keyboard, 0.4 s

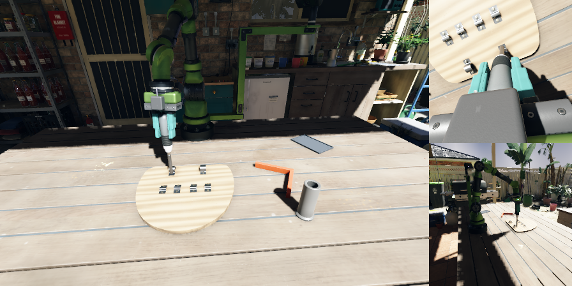R -154 251 545, -3 99 -15, -99 -1 17, 32. Camera 422, -1 47 88, 100 2 0

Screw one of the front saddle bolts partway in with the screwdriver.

> d1 f2 s1 x31
